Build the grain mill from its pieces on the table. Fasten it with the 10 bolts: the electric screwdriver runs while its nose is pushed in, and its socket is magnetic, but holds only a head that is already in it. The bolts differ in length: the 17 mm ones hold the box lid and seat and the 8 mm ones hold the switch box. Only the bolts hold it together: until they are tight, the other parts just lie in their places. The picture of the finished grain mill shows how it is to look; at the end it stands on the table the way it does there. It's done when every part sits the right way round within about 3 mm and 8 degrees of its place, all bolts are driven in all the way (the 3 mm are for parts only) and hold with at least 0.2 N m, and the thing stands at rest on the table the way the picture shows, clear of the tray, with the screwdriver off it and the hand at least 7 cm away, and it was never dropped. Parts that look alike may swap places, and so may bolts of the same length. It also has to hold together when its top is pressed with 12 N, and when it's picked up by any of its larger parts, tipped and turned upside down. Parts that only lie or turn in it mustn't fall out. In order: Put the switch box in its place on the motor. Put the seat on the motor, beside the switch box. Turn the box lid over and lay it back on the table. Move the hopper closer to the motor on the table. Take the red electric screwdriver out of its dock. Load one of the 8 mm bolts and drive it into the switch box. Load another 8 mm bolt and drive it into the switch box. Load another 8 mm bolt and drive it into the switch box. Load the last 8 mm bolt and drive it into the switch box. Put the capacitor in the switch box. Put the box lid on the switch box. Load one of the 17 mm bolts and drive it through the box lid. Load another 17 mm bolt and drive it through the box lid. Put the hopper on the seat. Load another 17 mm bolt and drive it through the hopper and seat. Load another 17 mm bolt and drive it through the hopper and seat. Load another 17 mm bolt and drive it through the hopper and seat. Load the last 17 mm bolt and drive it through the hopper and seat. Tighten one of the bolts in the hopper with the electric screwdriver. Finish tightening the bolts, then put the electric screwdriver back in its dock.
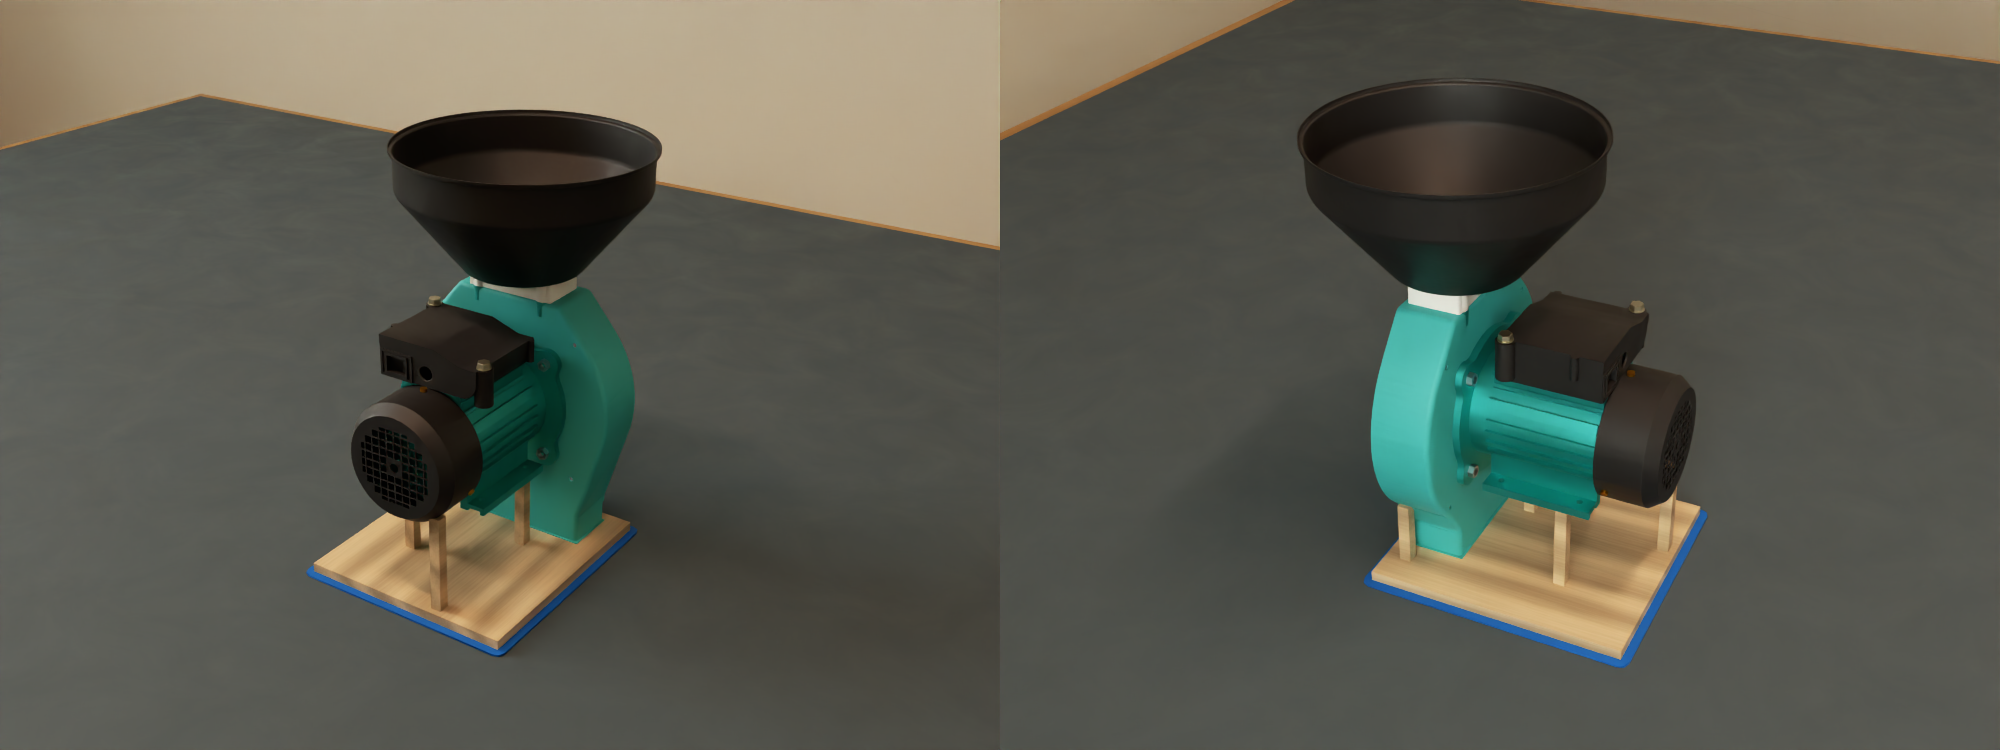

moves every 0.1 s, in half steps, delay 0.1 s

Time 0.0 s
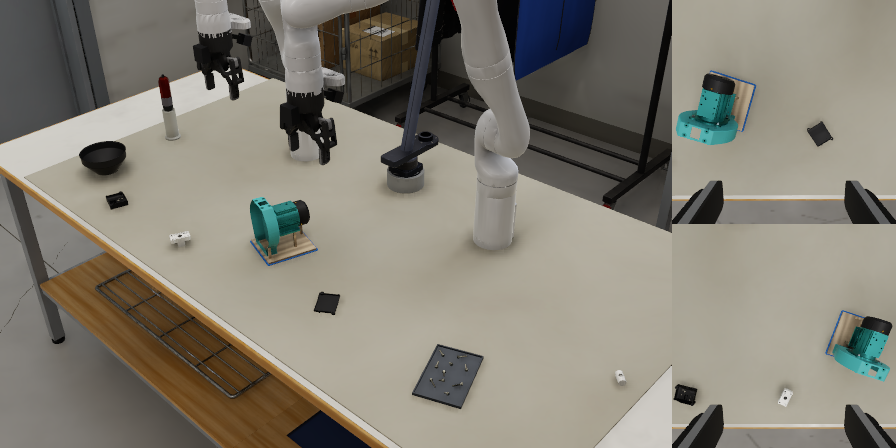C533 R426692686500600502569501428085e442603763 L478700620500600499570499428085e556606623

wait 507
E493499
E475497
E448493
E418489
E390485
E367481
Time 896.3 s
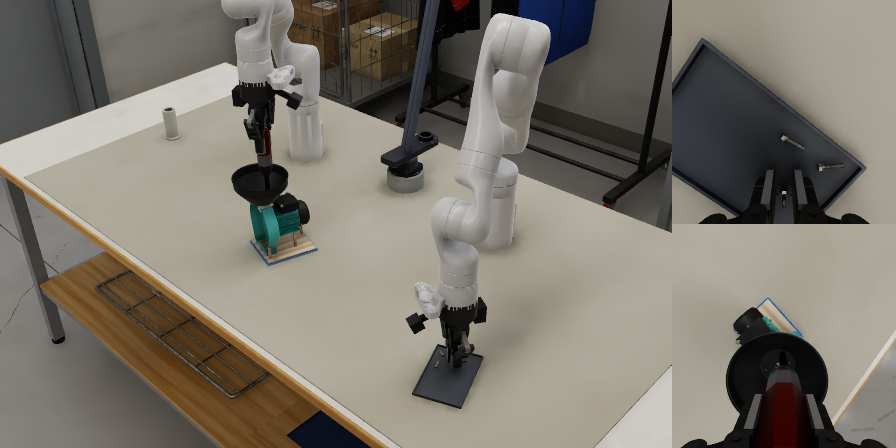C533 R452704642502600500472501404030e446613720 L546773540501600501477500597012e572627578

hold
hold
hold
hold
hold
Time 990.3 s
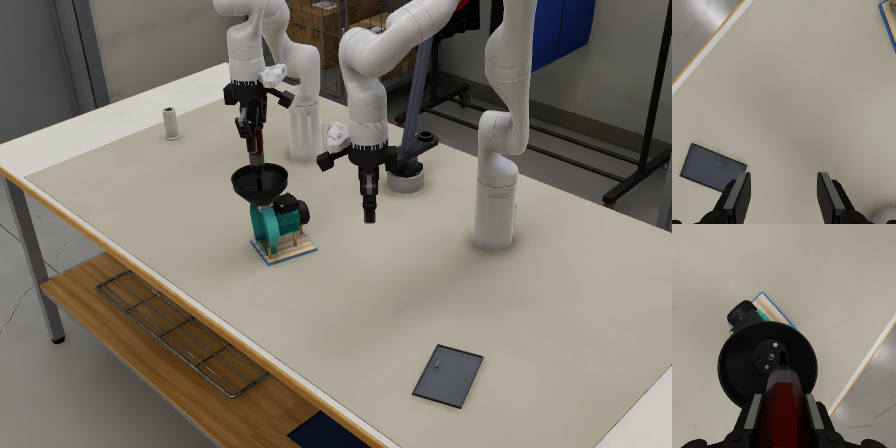C533 R448702640502600499472500404030e440615719 L507709578501600500502500600050e574605615

hold
hold
hold
hold
Re507498498
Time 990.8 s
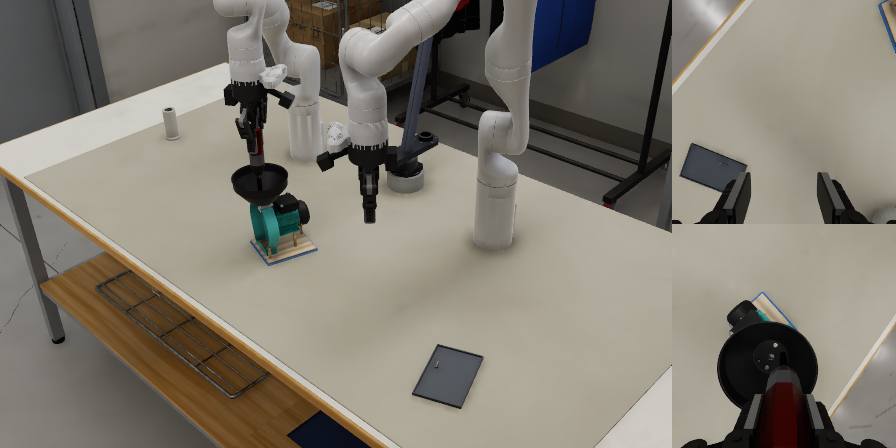C533 R448702640502600499472500404030e440615719 L507709578501600500502500600050e574605615

hold
hold
hold
hold
hold
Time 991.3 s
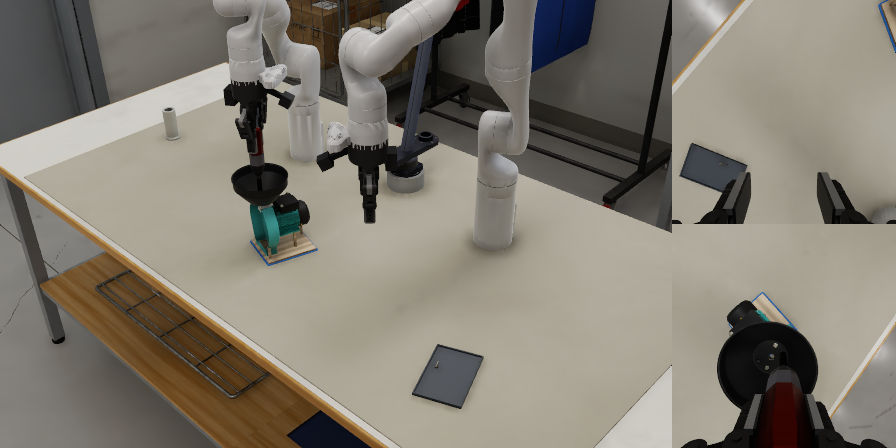C533 R448702640502600499472500404030e441615719 L507709578501600500502500600050e574605615

hold
hold
hold
hold
hold
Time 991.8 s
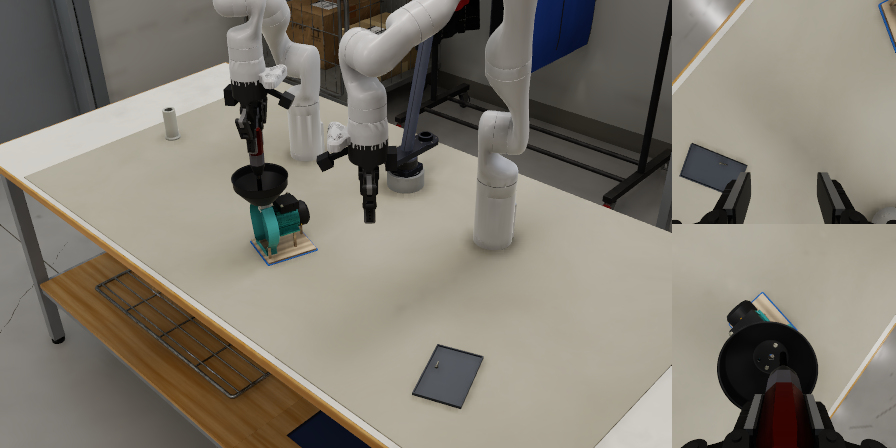C533 R448702640502600500472500404030e441615719 L507709578501600500502500600050e574605615

hold
hold
hold
hold
hold
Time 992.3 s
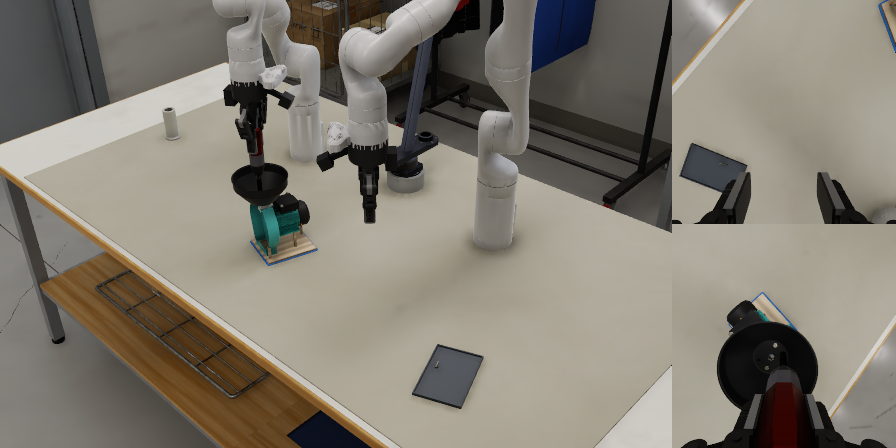C533 R448702640502600500472500404030e441615719 L507709578501600500502500600050e574605615

hold
hold
hold
hold
hold
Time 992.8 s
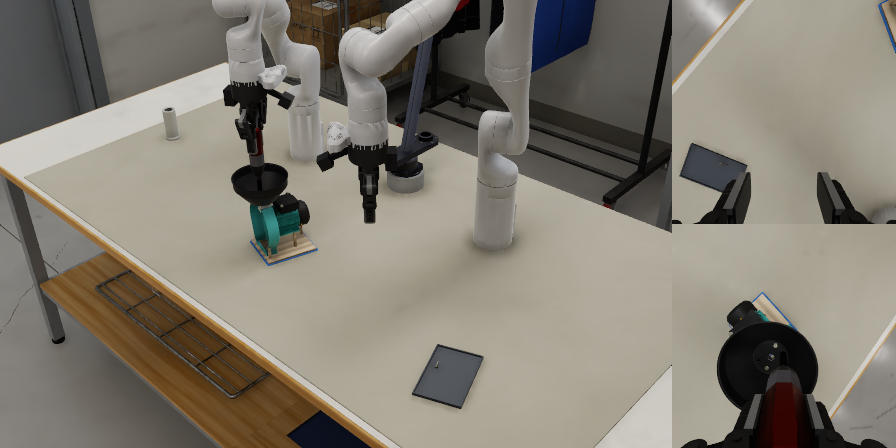C533 R448702640502600499472500404030e441615719 L507709578501600500502500600050e574605615

hold
hold
hold
hold
hold
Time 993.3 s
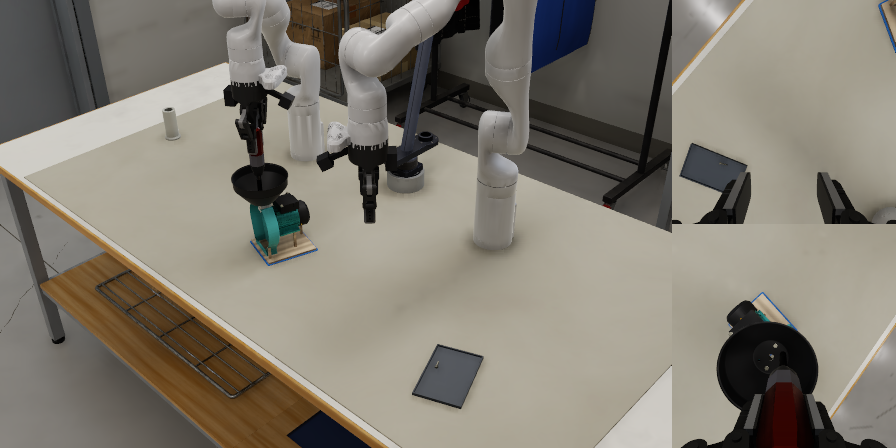C533 R448703640502600499472500404030e441615719 L507709578501600500502500600050e574605615

Re508498500
hold
hold
hold
hold
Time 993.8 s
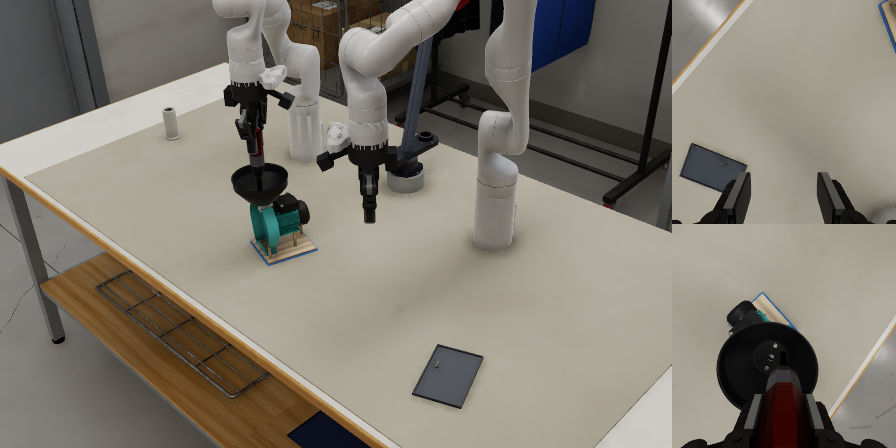C533 R448703640502600499472500404030e442615719 L507709578501600500502500600050e574605615

hold
hold
R500510500
hold
hold
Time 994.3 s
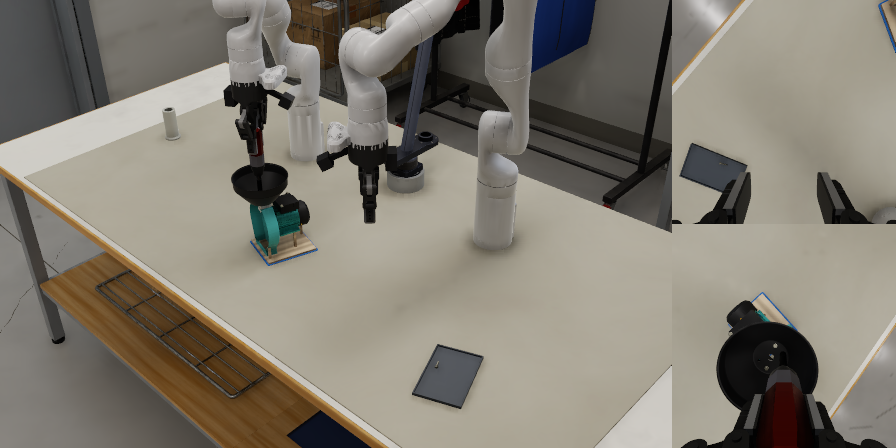C533 R448703640502600499472500404030e442615719 L507709578501600500502500600050e574605615

hold
hold
hold
hold
hold
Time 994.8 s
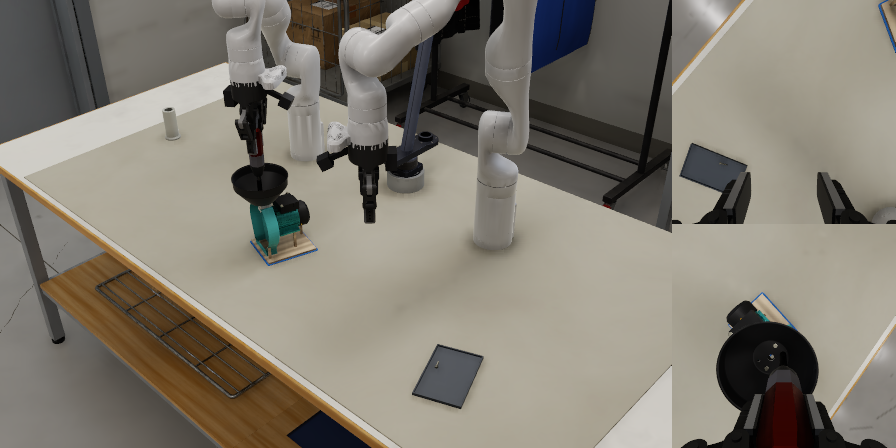C533 R448703640502600499472500404030e442615719 L507709578501600500502500600050e574605615

hold
hold
hold
R500510500
hold
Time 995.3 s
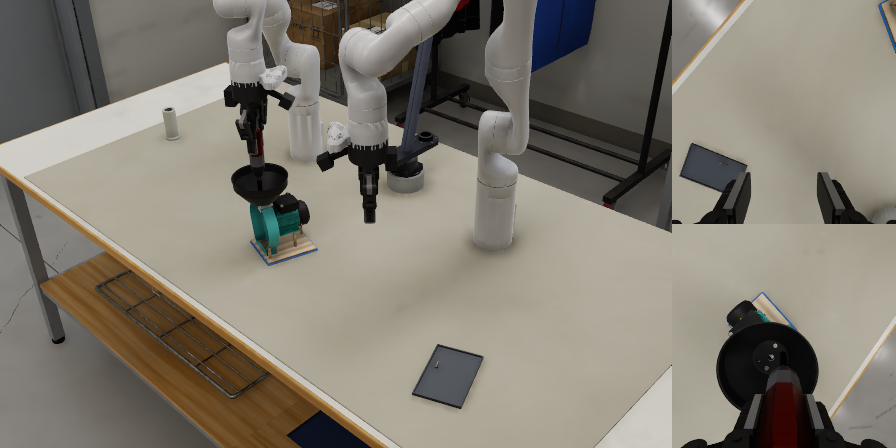C533 R448703640502600499472500404030e442615719 L507709578501600500502500600050e574605615

hold
hold
hold
hold
hold
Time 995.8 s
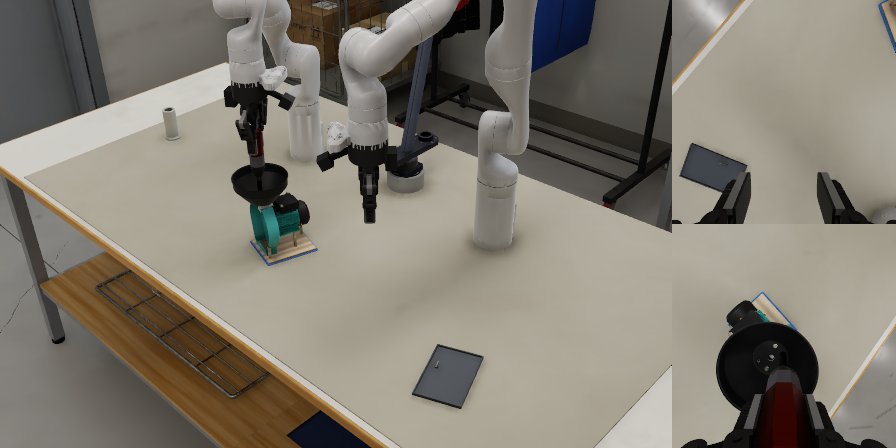C533 R448703640502600500472500404030e442615719 L507709578501600500502500600050e574605615

hold
hold
hold
hold
hold
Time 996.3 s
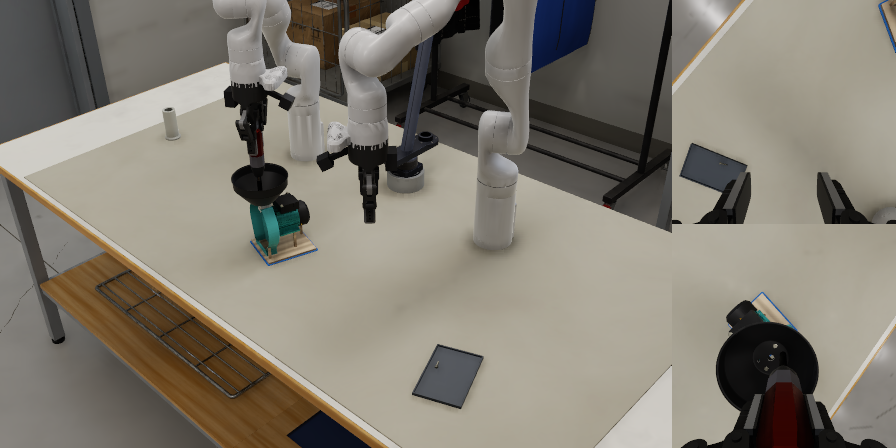C533 R448703640502600499472500404030e442615719 L507709578501600500502500600050e574605615

hold
hold
Re507498498
hold
hold
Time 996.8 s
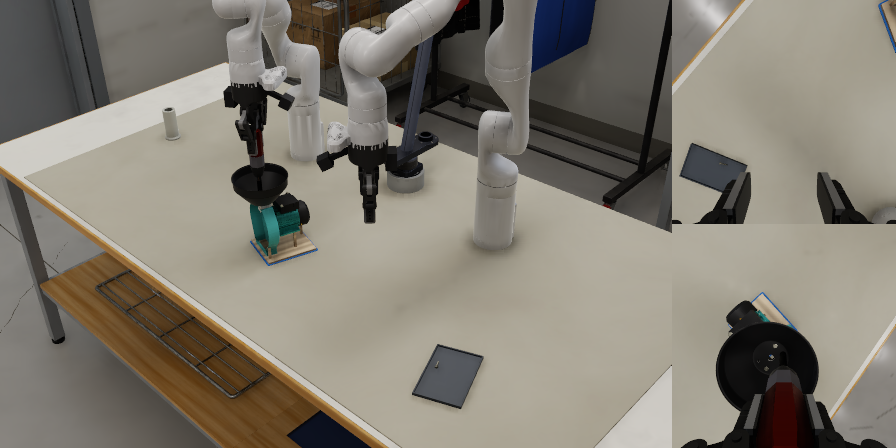C533 R448703640502600499472500404030e442615719 L507709578501600500502500600050e574605615

hold
hold
hold
hold
hold
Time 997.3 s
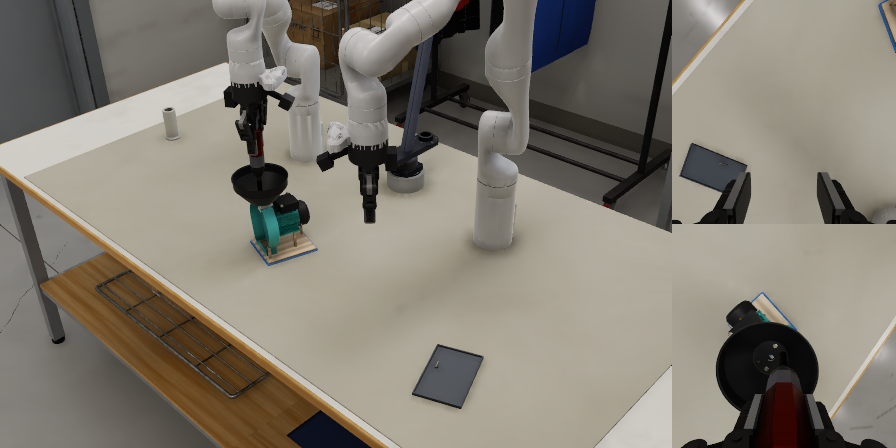C533 R448703640502600499472500404030e443614719 L507709578501600500502500600050e574605615

hold
hold
hold
hold
hold
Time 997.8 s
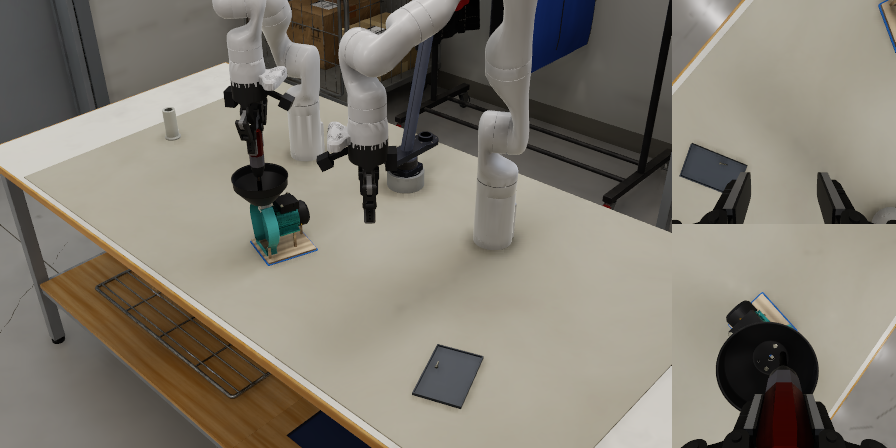C533 R448703640502600499472500404030e443614719 L507709578501600500502500600050e574605615

hold
hold
hold
hold
hold
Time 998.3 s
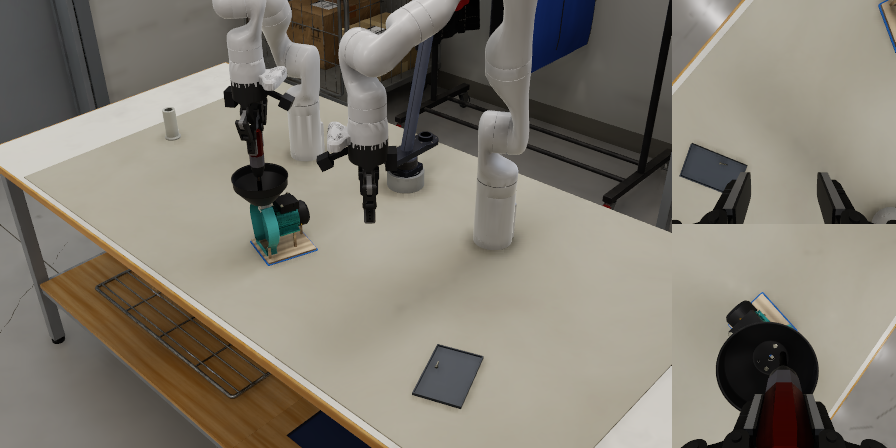C533 R448703640502600499472500404030e443614719 L507709578501600500502500600050e574605615

hold
hold
hold
hold
hold
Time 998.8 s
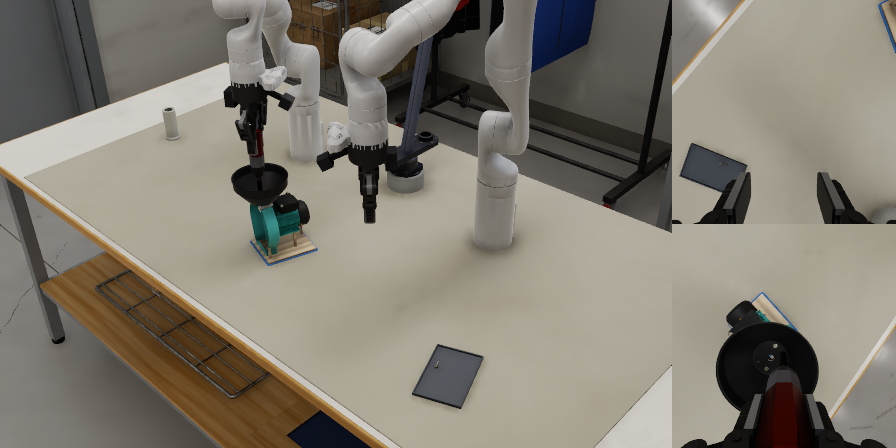C533 R448703640502600499472500404030e443614719 L507709578501600500502500600050e574605615

hold
hold
hold
hold
hold
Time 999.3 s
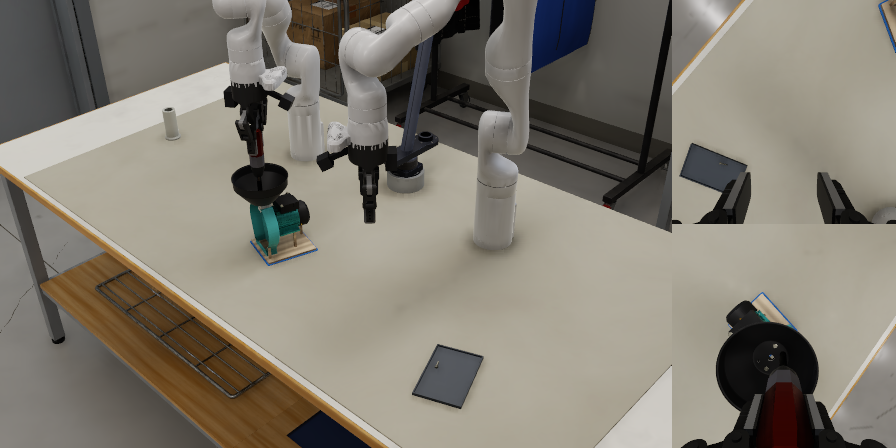C533 R448703640502600499472500404030e443614719 L507709578501600500502500600050e574605615

hold
hold
hold
hold
hold
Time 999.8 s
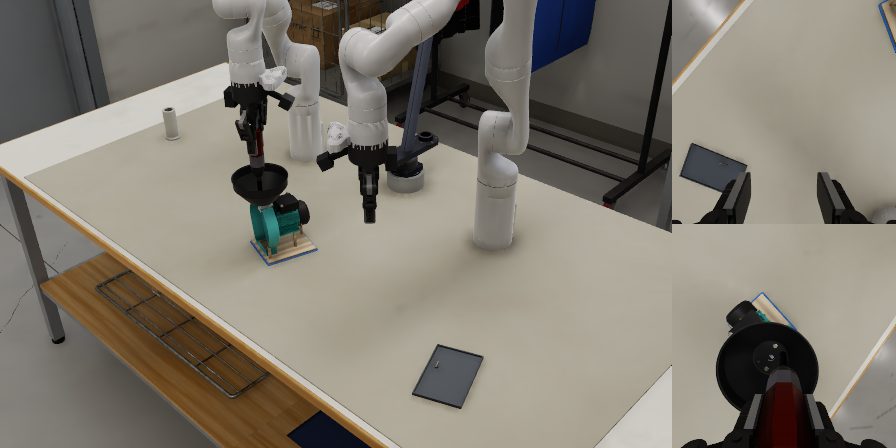C533 R448703640502600499472500404030e443614719 L507709578501600500502500600050e574605615

hold
hold
hold
hold
hold
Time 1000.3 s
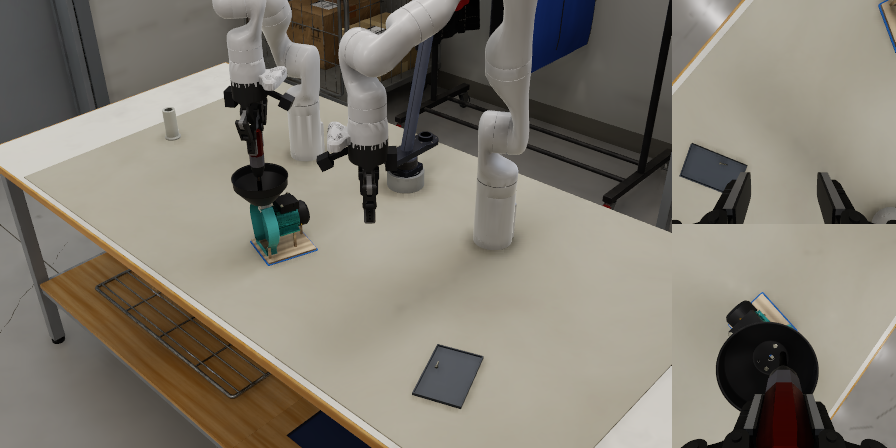C533 R448703640502600499472500404030e443614719 L507709578501600500502500600050e574605615

hold
hold
hold
hold
hold
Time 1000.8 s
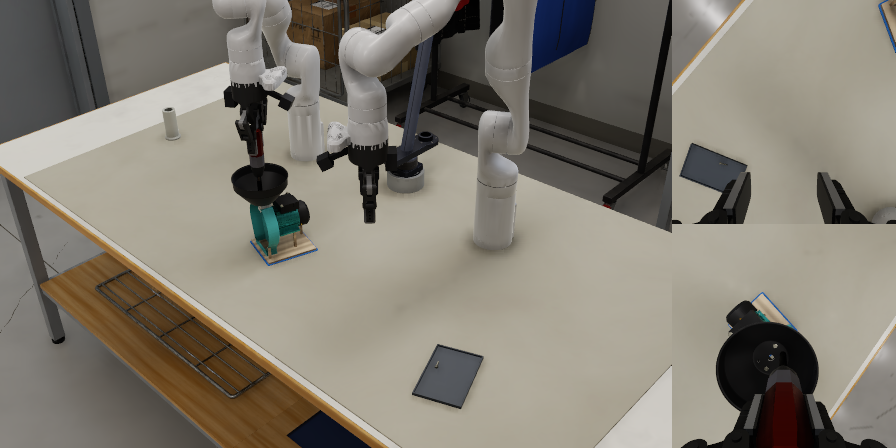C533 R448703640502600499472500404030e443614719 L507709578501600500502500600050e574605615

hold
hold
hold
hold
hold
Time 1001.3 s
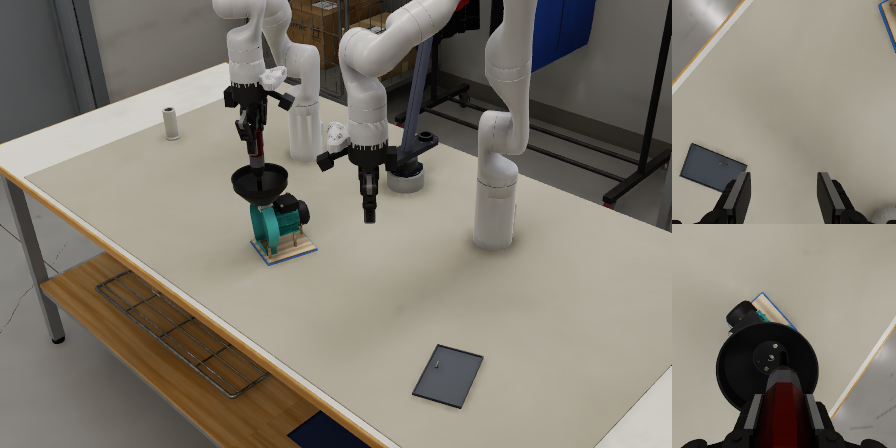C533 R448703640502600499472500404030e443614719 L507709578501600500502500600050e574605615

hold
hold
hold
hold
hold
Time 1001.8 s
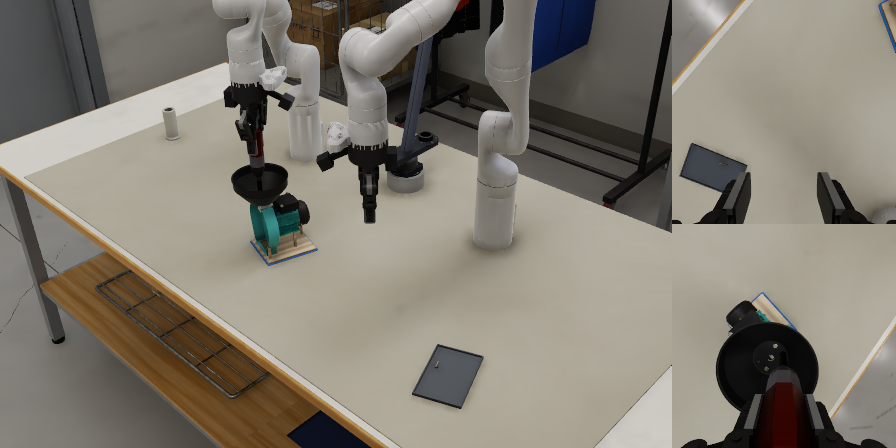C533 R448703640502600499472500404030e443614719 L507709578501600500502500600050e574605615

hold
hold
hold
hold
hold
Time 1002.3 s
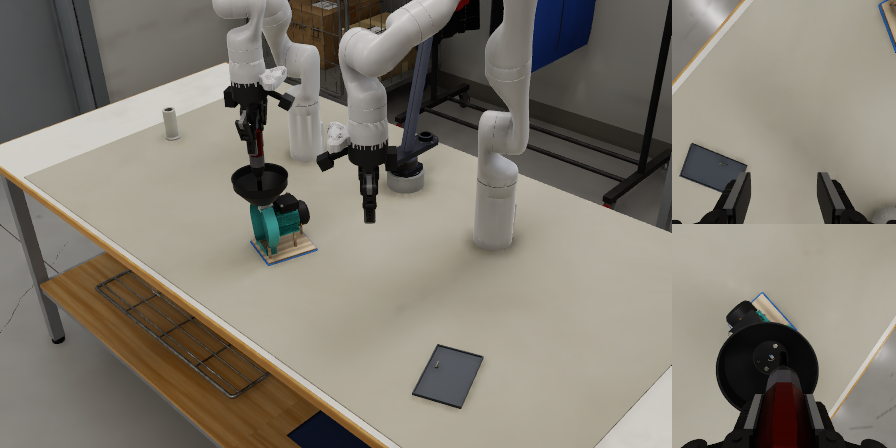C533 R448703640502600499472500404030e443614719 L507709578501600500502500600050e574605615

hold
hold
hold
hold
hold
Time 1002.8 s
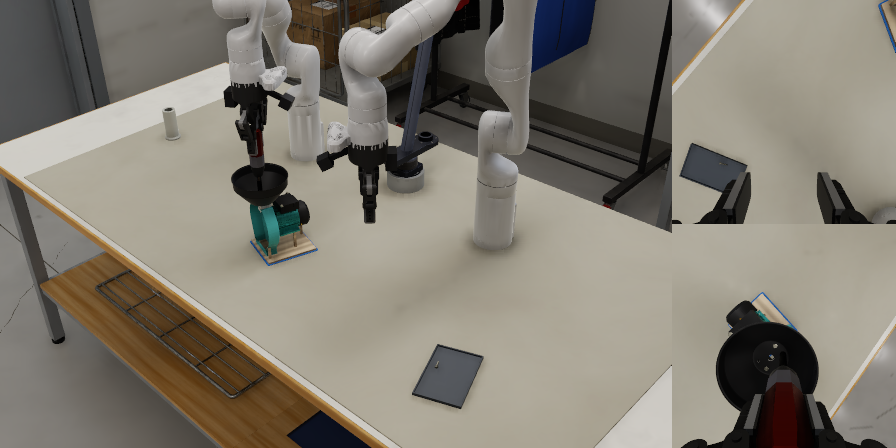C533 R448703640502600499472500404030e443614719 L507709578501600500502500600050e574605615

hold
hold
hold
hold
hold
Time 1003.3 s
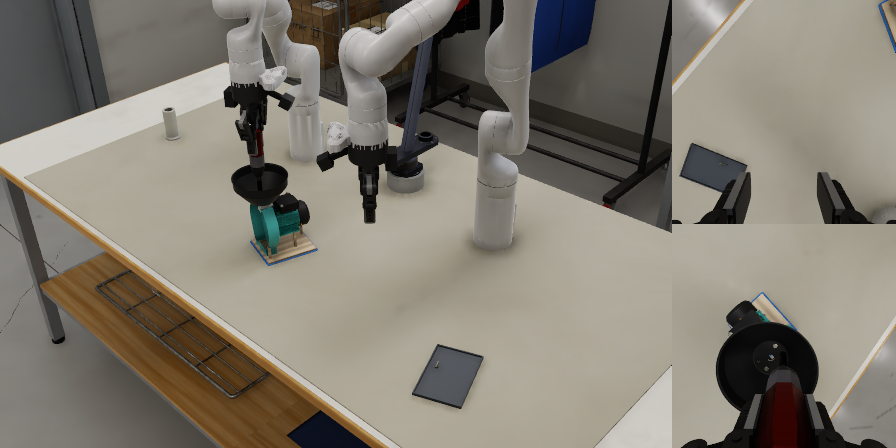C533 R448703640502600499472500404030e443614719 L507709578501600500502500600050e574605615

hold
hold
hold
hold
hold
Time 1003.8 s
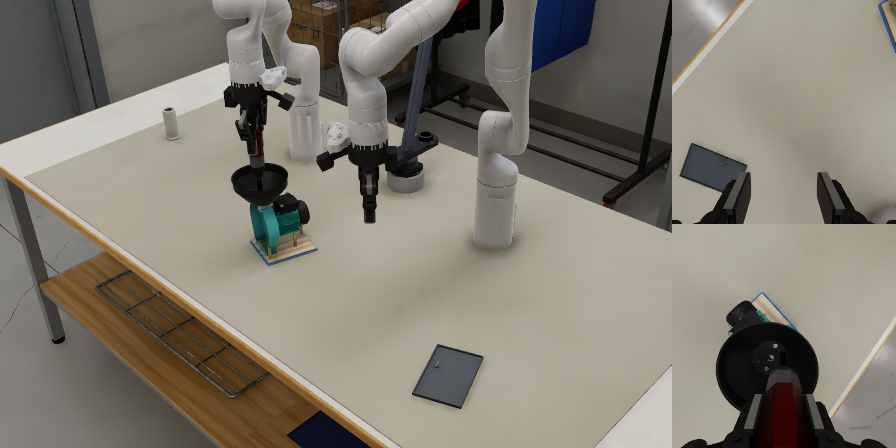C533 R448703640502600499472500404030e443614719 L507709578501600500502500600050e574605615

hold
hold
hold
hold
hold
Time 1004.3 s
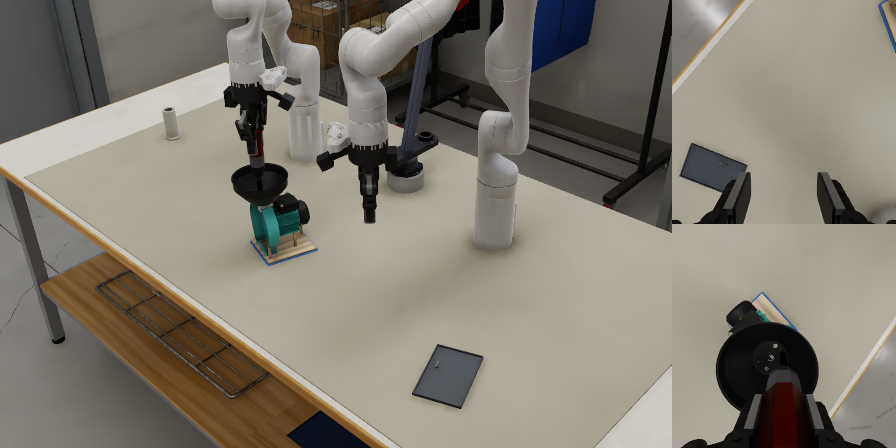C533 R448703640502600499472500404030e443614719 L507709578501600500502500600050e574605615

hold
hold
hold
hold
hold
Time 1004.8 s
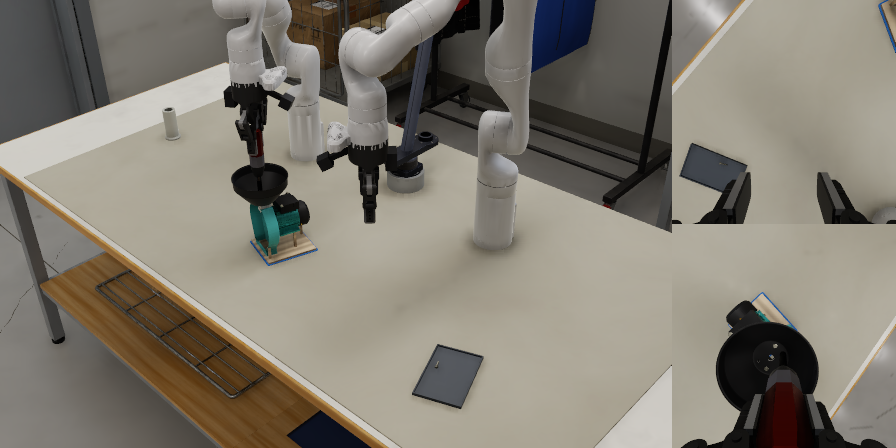C533 R448703640502600499472500404030e443614719 L507709578501600500502500600050e574605615

hold
hold
hold
hold
hold
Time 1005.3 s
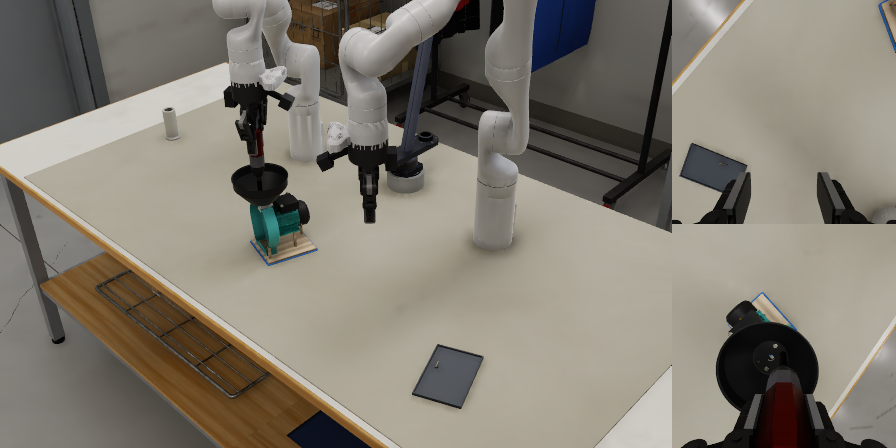C533 R448703640502600499472500404030e443614719 L507709578501600500502500600050e574605615

hold
hold
hold
hold
hold
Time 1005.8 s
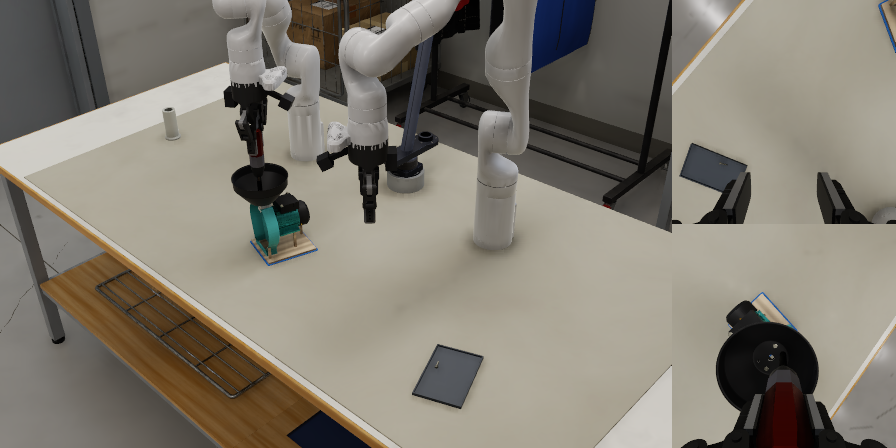C533 R448703640502600499472500404030e443614719 L507709578501600500502500600050e574605615

hold
L501502499500498500503
R499506501 L503508494500494500503
R499502501 L508518489500486500494
R500494500 L517532480500476500500
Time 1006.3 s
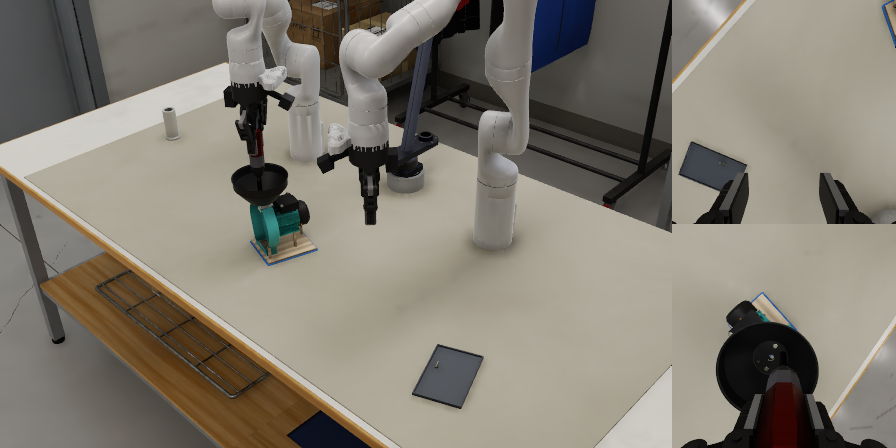C533 R448703640502600499472500404030e443614719 L508710577501600500499500600053e574605615

R501486499 L524544470500464500486
R501468499 L532558461500452500500
R503450500 L538570456500444500493
R503438500 L542576451500440500500
R506434497 L543578450499438501494
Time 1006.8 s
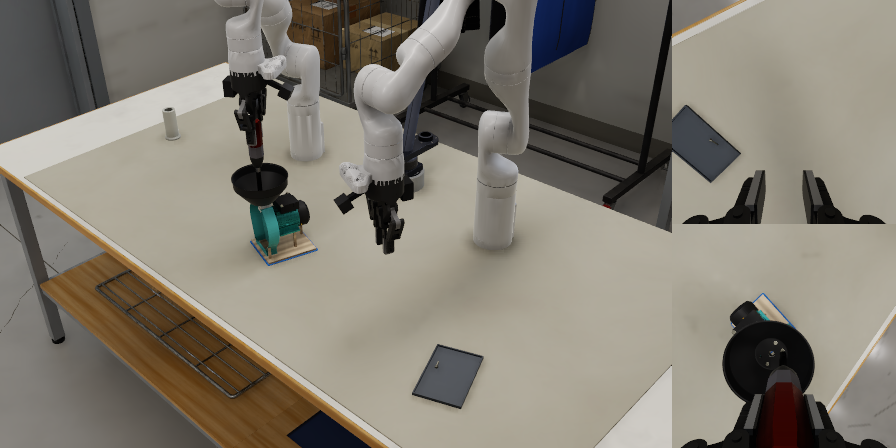C533 R448696640502600499472500404030e443614719 L516725568501600501460499592030e572607610

R508428491 L543578450499438501500
R515436487 L542576448499438501493
R524444481 L542576448499436499500e489526453
R531456474 L543576450499436499495
R538472467 L540576450497438500500
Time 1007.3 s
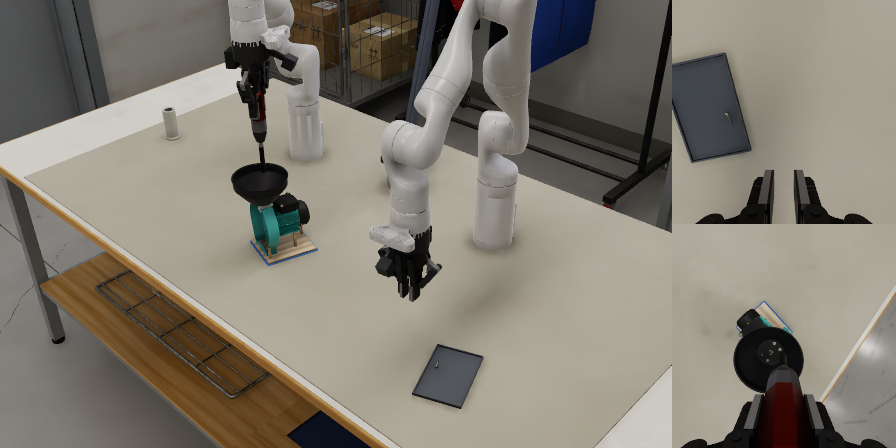C533 R453678636502600499472500404030e448616713 L528747553501600502414500550008e569615596

R542492463 L537572450499440501500
R545514460 L533564457500446500500
R543530461 L532556461499454499491
R539540468 L524542470497464500500
R534540474 L517532480497474500500
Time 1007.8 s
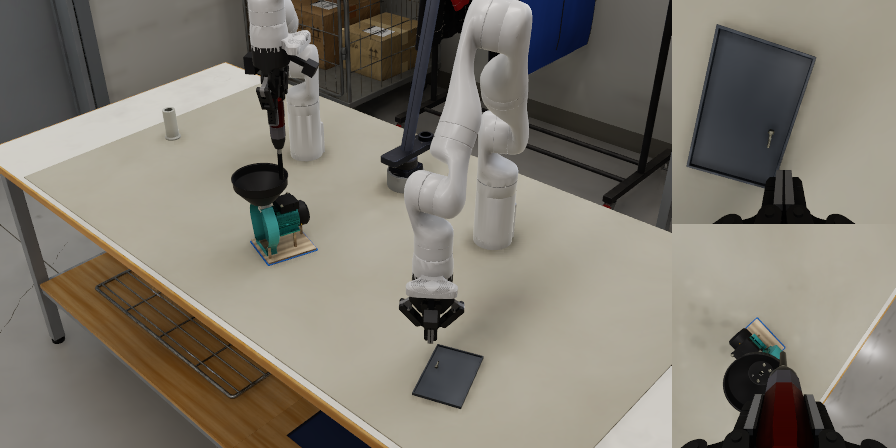C533 R463681627502600500472500404030e453622703 L537762543500600502400500510000e566621587

R525534480 L510514490
R517526486 L501506499500498500500
R510514493
hold
hold
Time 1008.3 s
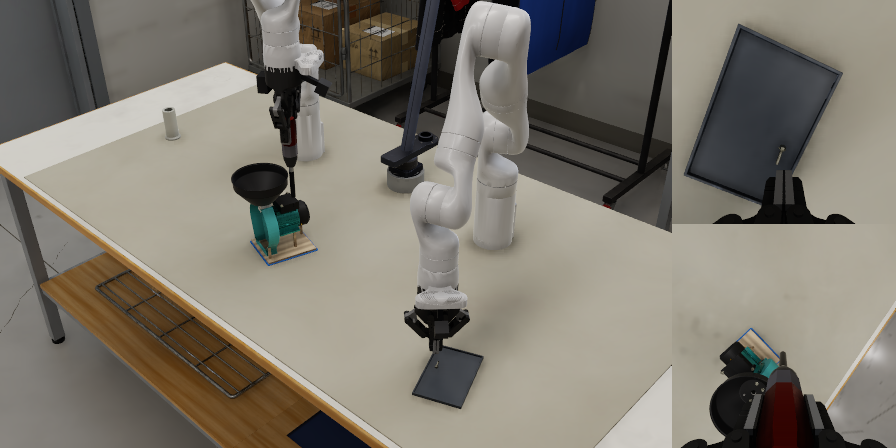C533 R468689623502600500472500404030e455624700 L538765541500600501400500502000e565624584

hold
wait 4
L500502500
L500506500
L501510501
L501514501
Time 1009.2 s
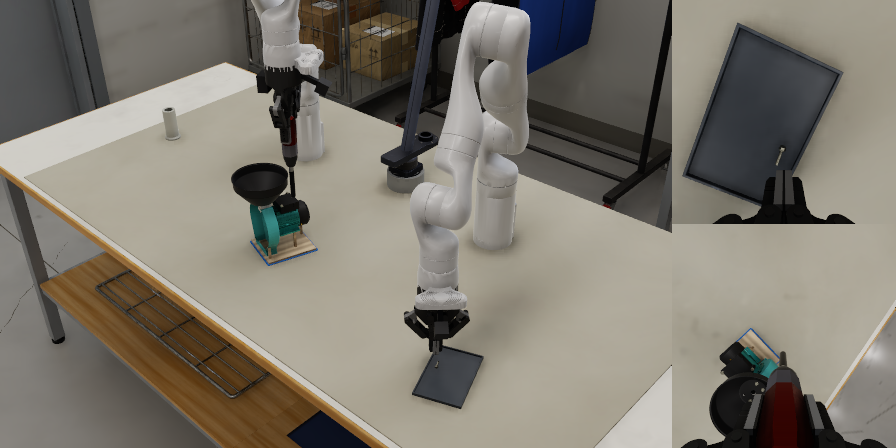C533 R468689623502600499472500404030e455624700 L538766542500600501400500502000e564624583

L500516500
L500518500
L501518499
L501516493
L501512490
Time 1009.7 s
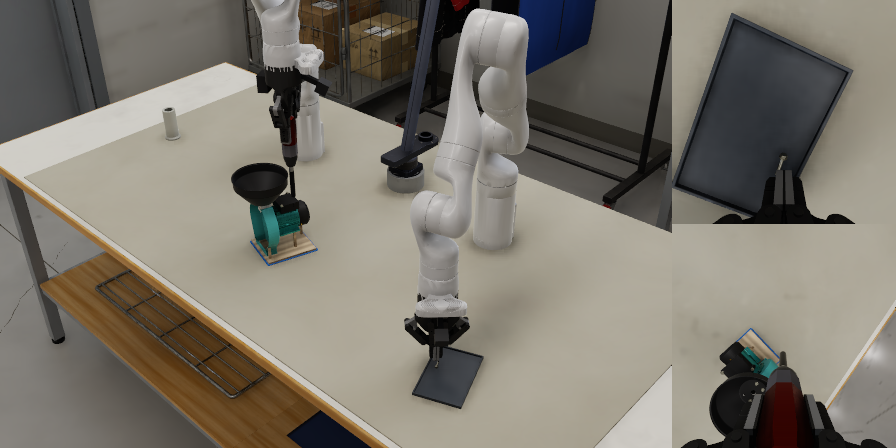C533 R468689623502600499472500404030e455624700 L538770542500600501400500502000e563626581

L500506486
L501504484
L500504483
L500504480
L500504480
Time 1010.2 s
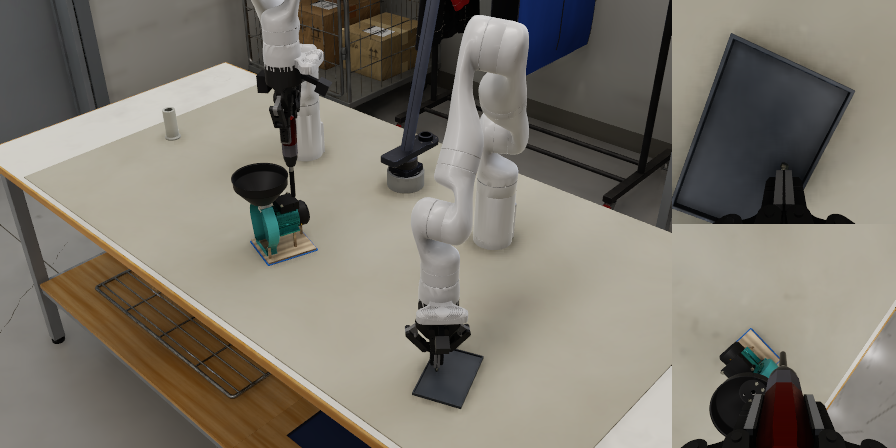C533 R468688623502600499472500404030e455624700 L538771537500600501400500502000e563628579

L501504484
L500504489
L500504492
L498504493
hold
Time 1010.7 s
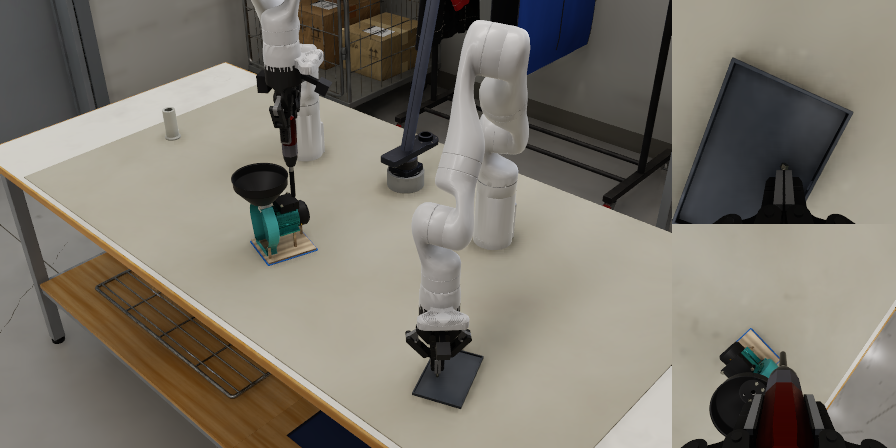C533 R468689623502600499472500404030e455624700 L538771534500600501400500502000e564630577

L500504500
hold
hold
Le468500510
hold
